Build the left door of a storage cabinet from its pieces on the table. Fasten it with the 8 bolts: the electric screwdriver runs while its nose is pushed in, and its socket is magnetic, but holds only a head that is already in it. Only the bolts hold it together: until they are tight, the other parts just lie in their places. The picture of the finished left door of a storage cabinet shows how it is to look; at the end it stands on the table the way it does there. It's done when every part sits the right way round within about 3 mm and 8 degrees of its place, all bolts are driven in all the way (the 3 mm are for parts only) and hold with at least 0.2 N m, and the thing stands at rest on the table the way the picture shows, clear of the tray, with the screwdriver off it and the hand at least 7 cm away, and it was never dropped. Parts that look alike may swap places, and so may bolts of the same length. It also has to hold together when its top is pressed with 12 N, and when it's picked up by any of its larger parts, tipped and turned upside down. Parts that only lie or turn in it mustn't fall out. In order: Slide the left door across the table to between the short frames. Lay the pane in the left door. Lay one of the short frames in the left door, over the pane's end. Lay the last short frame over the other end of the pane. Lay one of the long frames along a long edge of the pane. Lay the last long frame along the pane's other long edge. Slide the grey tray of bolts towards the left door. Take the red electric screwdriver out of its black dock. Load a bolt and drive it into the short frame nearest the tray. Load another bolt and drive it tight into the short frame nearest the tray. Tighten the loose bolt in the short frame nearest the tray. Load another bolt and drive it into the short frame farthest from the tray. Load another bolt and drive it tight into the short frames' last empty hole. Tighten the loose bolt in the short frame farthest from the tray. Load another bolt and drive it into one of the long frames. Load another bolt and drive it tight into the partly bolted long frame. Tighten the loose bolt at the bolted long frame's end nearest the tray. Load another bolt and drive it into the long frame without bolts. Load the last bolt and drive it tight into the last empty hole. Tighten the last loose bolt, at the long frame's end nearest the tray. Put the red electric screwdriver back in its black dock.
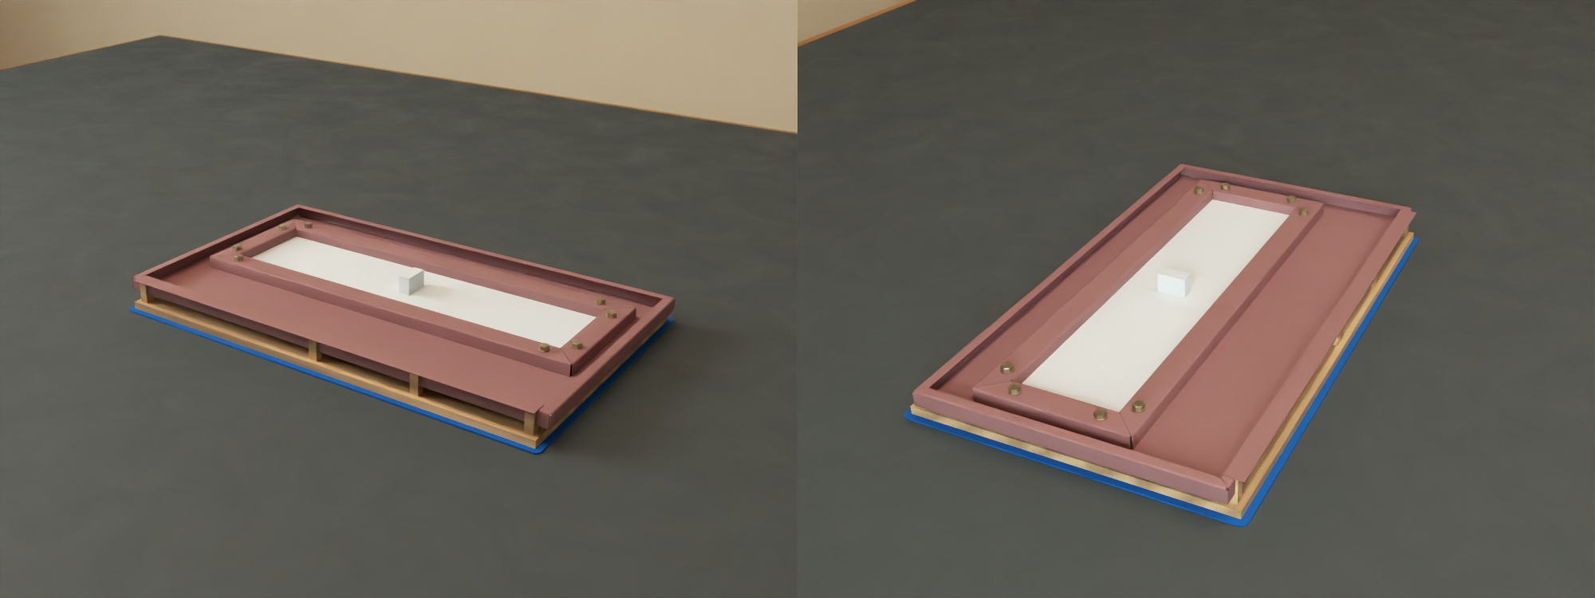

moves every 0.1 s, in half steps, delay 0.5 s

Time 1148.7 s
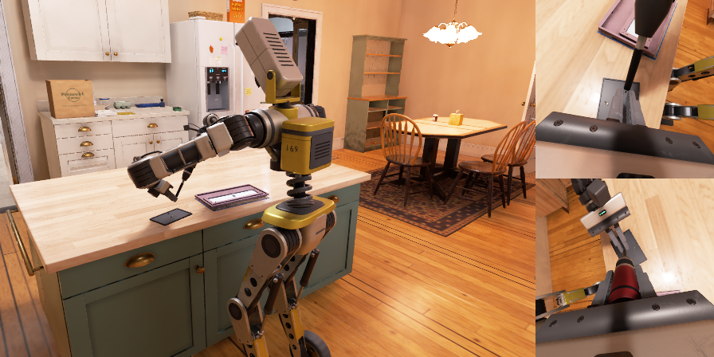C517 R416601630464582456439515578035e503565680 L402632614543574552577500436007e406575520

R577496553528462503500 L493514488473514532500
R584502557531458502500 L492516483468516535500
R588504558529458501500 L490514483468516535500
R589504556527456501500 L490514483466516535500
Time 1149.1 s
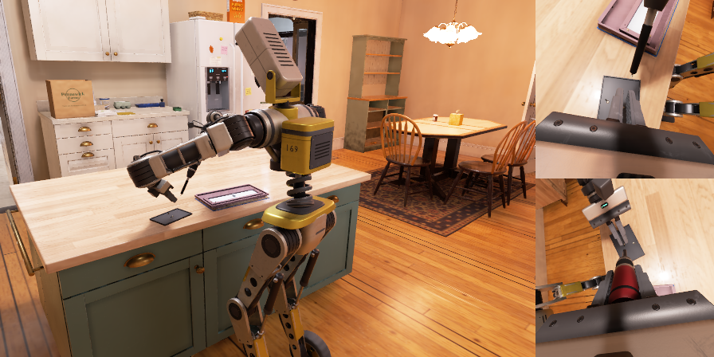C517 R422598634465584458434510574035e506564682 L402633613540578548576501435007e406574520

R589500554527454499500 L491512485467516531500e491480543
R589498556526454496500 L491510487473514526500
R588500558524454494500 L492506490481510518500
R588502558524454494500 L496504493487506511500
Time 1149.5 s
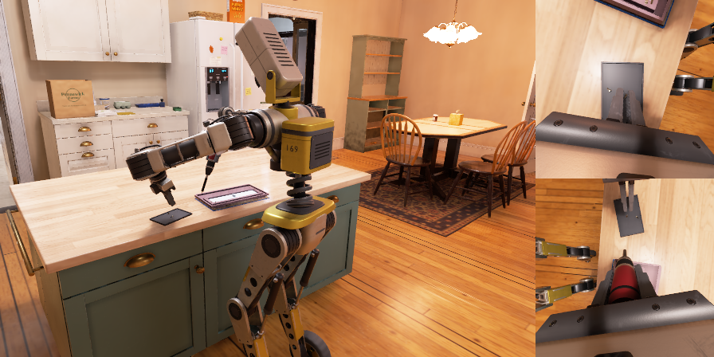C517 R439598646474591469415494552035e518560689 L400636610523594527568505426007e404570525

R588502558522454493500
R587502555521454491500 L500500498498500501500
R580502550519456490500
R571500545515462489500
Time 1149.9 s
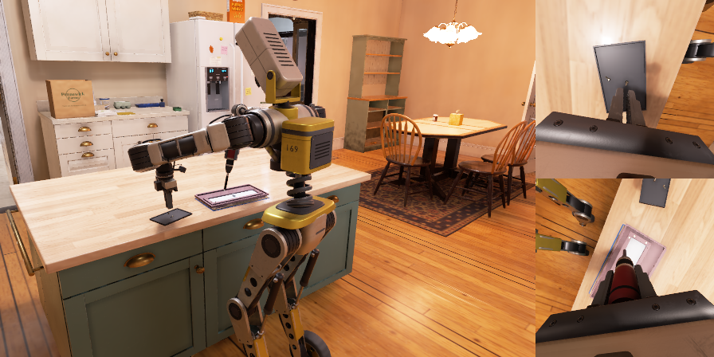C517 R459599658484597480403488519035e533556693 L398639607503600504558502419007e402567534

R551500534511474490500
R532500519505484495500
R514500508503492497500e513490499
hold
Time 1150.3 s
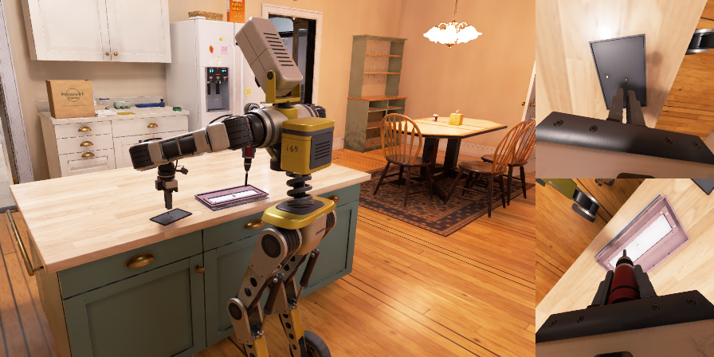C517 R478599670494600493402493483035e548553694 L398639606500600500557500418007e402566536

hold
R500498500
hold
hold
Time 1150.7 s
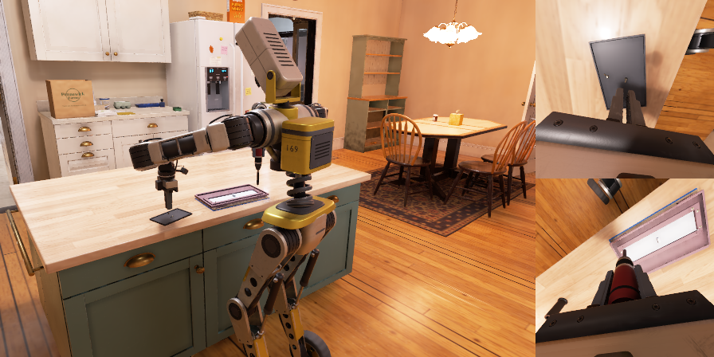C517 R488600676499600499406499465035e558552693 L398639606500600500557500418007e402566536

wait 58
R500504498 L500506500
R501514496 L498518500
R503526495 L498530500
R503534497 L500540500
R503530497 L502540500
R500516498 L502528500
